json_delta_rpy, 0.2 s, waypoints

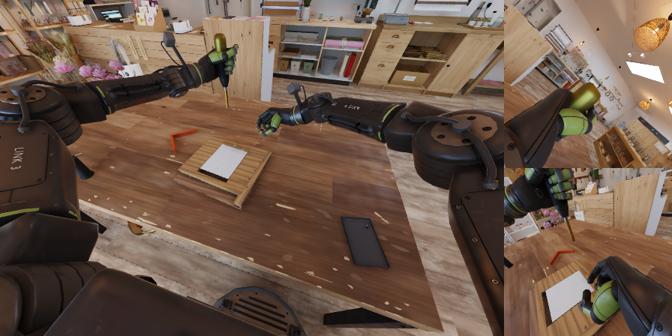R 596 152 187, -38 62 -68, 85 52 0, 4, tips 18 33 106, 18 61 108, 6 43 74, -10 40 66, -21 39 59. L 683 236 391, 28 -96 7, -95 -28 -15, 0, tips 36 -63 102, 20 -35 72, 6 -34 72, -9 -29 67, -21 -28 67. Base. Head 17 47. Camera 101 26 542, 65 20 -73, 29 -96 0

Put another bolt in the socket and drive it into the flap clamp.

{"right": {"position": {"x": -0.1, "y": 0.0, "z": 0.1}, "thumb": {"thumb_x": 0.0, "thumb_y": 0.5, "thumb_z": 0.4}, "index": {"index_x": 0.0, "index_y": -0.2, "index_z": -0.1}, "middle": {"middle_x": 0.0, "middle_y": 0.0, "middle_z": -0.2}, "little": {"little_x": 0.2, "little_y": 0.0, "little_z": 0.0}}, "left": {"position": {"x": -0.2, "y": -0.5, "z": -45.0}, "rotation": {"roll": 0.3, "pitch": 0.0, "yaw": 0.0}, "thumb": {"thumb_x": -1.6, "thumb_y": -2.6, "thumb_z": -1.1}, "index": {"index_x": 2.0, "index_y": -8.0, "index_z": -16.0}, "middle": {"middle_x": 0.4, "middle_y": -11.0, "middle_z": -16.0}, "ring": {"ring_x": -1.0, "ring_y": -14.9, "ring_z": -12.7}, "little": {"little_x": -0.3, "little_y": -11.0, "little_z": -19.9}}, "base": {"forward": 0.1, "left": -0.1, "turn_left": 0.0}, "head": {"pan": -0.1, "tilt": 0.0}}
